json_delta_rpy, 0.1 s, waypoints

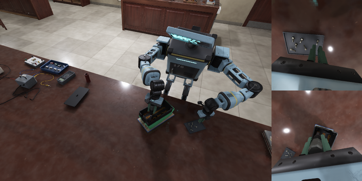R 692 -126 223, 20 -1 -98, -6 -100 -1, 29. L 501 246 48, 0 0 -100, -53 85 0, 9. Base. Camera 1265 -17 1009, -65 -26 -72, -39 92 1

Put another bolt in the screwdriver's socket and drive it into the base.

{"right": {"position": {"x": 0.6, "y": 0.0, "z": -8.3}, "rotation": {"roll": -0.5, "pitch": -0.4, "yaw": 0.0}, "grip": 0.17}, "left": {"position": {"x": -0.4, "y": -0.3, "z": 0.7}, "rotation": {"roll": -0.1, "pitch": 0.0, "yaw": 0.1}, "grip": 0.09}, "base": {"forward": -0.3, "left": 0.1, "turn_left": 0.0}}
